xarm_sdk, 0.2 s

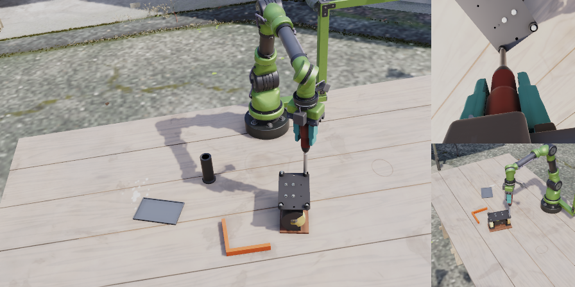R 398 46 251, 1 0 -100, -65 -76 -1, 35. Camera 1516 -245 1210, -77 2 -64, 11 99 -11
arm.set_servo_cartesian([397.7, 46.4, 251.1, -179.5, -0.6, -40.5])
arm.set_gripper_position(312)

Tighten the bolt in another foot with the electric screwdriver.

arm.set_servo_cartesian([396.6, 47.1, 247.7, -179.7, 0.1, -40.4])
arm.set_gripper_position(2)
